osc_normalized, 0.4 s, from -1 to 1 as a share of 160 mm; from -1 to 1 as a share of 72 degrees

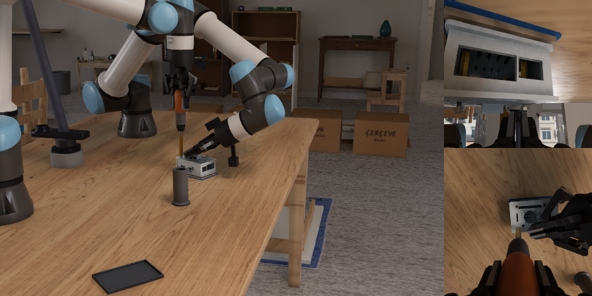R 381 2 220, -2 0 -100, 87 -50 -2, 34. L 421 -17 75, -86 4 -51, -5 -100 0, 4. Camera 910 -1527 524, -25 93 -27, 97 26 0

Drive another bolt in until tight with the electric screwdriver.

[0.005, 0.002, -0.006, 0.000, 0.000, 0.000, 1.00, 0.000, 0.000, 0.000, 0.000, 0.000, 0.000, 0.83]
